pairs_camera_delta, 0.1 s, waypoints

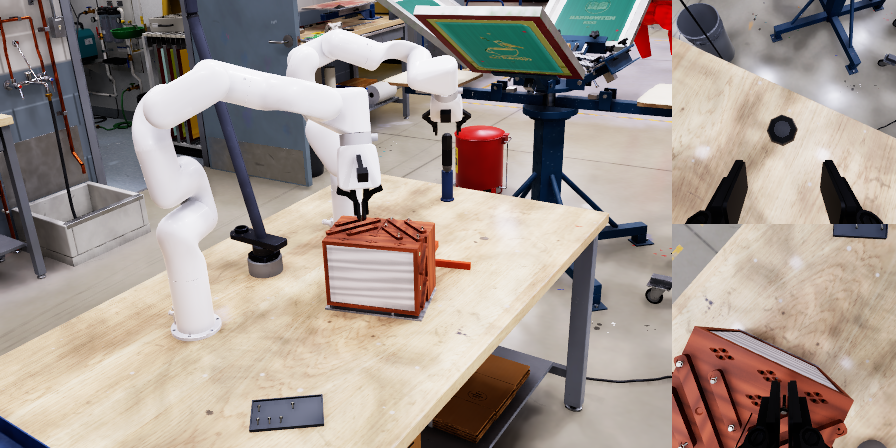R 59 -38 1678, 8 99 10, -99 9 -6, 6. L 364 -314 2313, 15 60 79, 98 1 -19, 62. Camera 907, -7 -92 -39

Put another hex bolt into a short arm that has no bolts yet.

R: position x=+32 y=-14 z=+73 rotation rx=+8.6 ry=-1.4 rz=+0.7 grip=-6 | L: position x=+0 y=+0 z=+0 rotation rx=-0.1 ry=-0.3 rz=+0.1
